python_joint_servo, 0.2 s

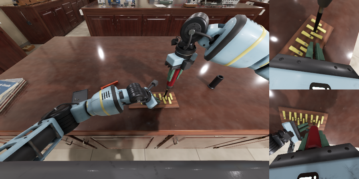R joints 120 37 -79 95 -88 101 36, 537 -188 201, 0 0 -100, 37 -93 0, 33. L joints 84 10 -74 92 -130 54 7, 511 -140 33, 26 -65 -71, -93 -37 0, 9. Torso joints 369. Base. Head 0 50. Camera 205 0 506, 64 0 -77, 0 -100 0
right.servo_j([2.101, 0.647, -1.377, 1.663, -1.543, 1.771, 0.637])
right.gripper.move(0.033)
left.servo_j([1.471, 0.180, -1.284, 1.602, -2.261, 0.938, 0.117])
left.gripper.move(0.009)
torso.move(0.369)
base.move(0.000, 0.000, 0.000)
head.move(-0.002, 0.873)

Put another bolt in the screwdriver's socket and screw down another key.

right.servo_j([2.099, 0.647, -1.377, 1.664, -1.545, 1.769, 0.637])
right.gripper.move(0.000)
left.gripper.move(0.010)
